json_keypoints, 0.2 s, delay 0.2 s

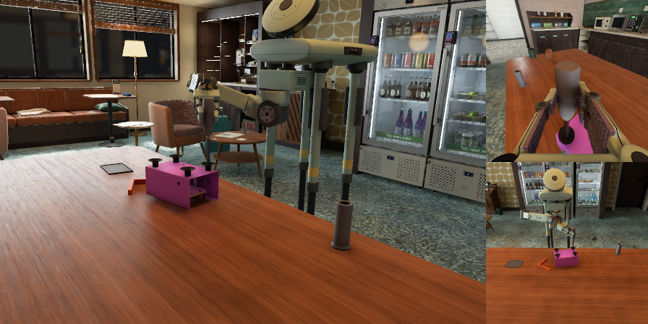R 682 203 274, 48 81 -34, 86 -50 1, 31. Base. Camera 1324 1181 419, -61 -76 -24, -78 62 2
{"arm": {"points": [624.7, 105.9, 314.9, 659.6, 216.1, 273.5, 703.9, 190.2, 273.8]}, "base": [0.0, 0.0, 0.000]}

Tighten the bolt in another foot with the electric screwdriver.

{"arm": {"points": [624.8, 105.9, 313.4, 673.2, 208.1, 272.2, 690.5, 198.0, 272.3]}, "base": [-0.1, -0.2, 0.000]}
